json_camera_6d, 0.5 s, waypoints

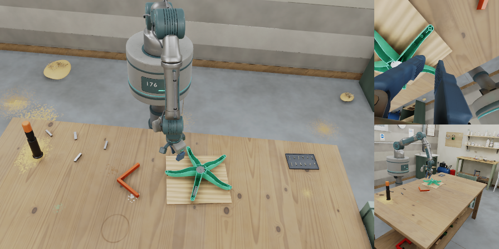R -52 123 1532, 1 48 88, -54 -73 41, 26. Base. Camera 1283, 6 -71 -70
{"arm": {"position": [-0.052, 0.123, 1.532], "rotation": [-0.843, 0.476, -0.252, -0.538, -0.734, 0.413], "gripper": 0.026}, "base": [0.000, 0.000, 0.000]}

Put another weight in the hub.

{"arm": {"position": [-0.082, 0.111, 1.541], "rotation": [-0.965, 0.260, 0.037, -0.217, -0.869, 0.444], "gripper": 0.026}, "base": [0.000, 0.000, 0.000]}
